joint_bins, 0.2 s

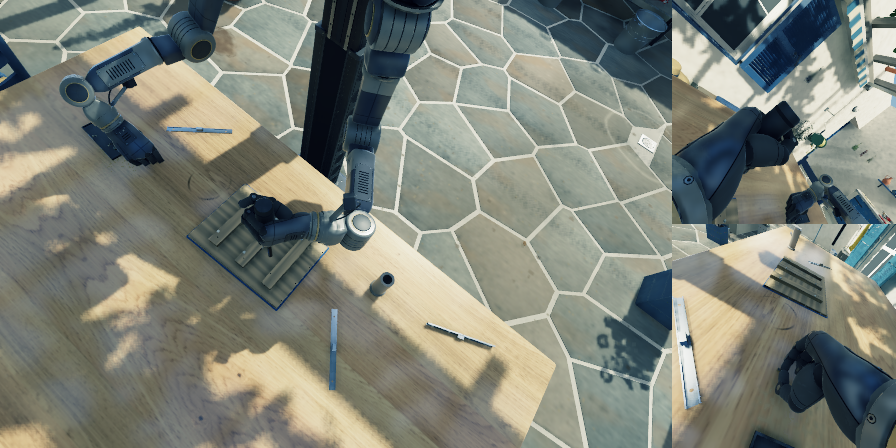R joints 23 31 -15 50 43 -97 -95, 446 -206 18, -22 1 -98, 5 100 0, 0, tips 18 40 106, 19 52 108, 7 45 63, -10 43 56, -22 41 51. L joints 42 8 -9 88 97 -82 0, 470 193 310, 7 -100 3, -99 -7 -15, 0, tips 36 -63 103, 19 -36 70, 5 -34 70, -9 -30 66, -22 -29 64. Torso joints 659. Base. Camera 665 458 907, -42 -15 -89, -63 76 17

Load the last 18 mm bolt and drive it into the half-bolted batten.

122 122 127 149 130 117 145 0 128 128 128 128 128 128 128 128 128 128 128 128 128 128 128 128 125 126 147 110 115 120 0 128 128 128 128 128 128 128 128 128 128 128 128 128 128 128 128 128 128 128
